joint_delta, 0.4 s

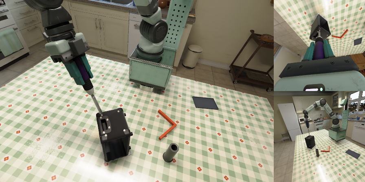R joints 38 28 20 90 12 66 -107, 485 -154 367, 9 34 -94, -99 14 -5, 30. Camera 764 76 651, -70 -14 -70, -28 95 9

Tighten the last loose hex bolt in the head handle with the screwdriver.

R341481457475349505689470
